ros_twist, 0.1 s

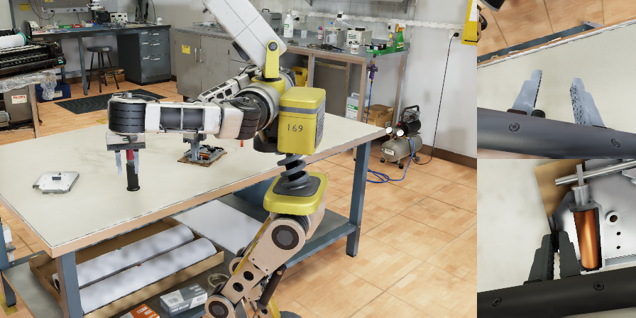R 409 -283 34, 0 0 -100, -8 -100 0, 8. L 420 197 164, 0 0 -100, 85 52 0, 38. Base. Camera -325 1361 730, 30 -88 -37, -95 -32 1

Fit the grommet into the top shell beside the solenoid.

right_twist: {linear: {x: 0.003, y: -0.011, z: 0.000}, angular: {x: 0.00, y: 0.00, z: 0.00}}
right_gripper: {position: 0.000}
left_twist: {linear: {x: 0.000, y: 0.000, z: 0.000}, angular: {x: 0.00, y: 0.00, z: 0.00}}
left_gripper: {position: 0.038}
cmd_vel: {linear: {x: 0.000, y: 0.000}, angular: {z: 0.00}}
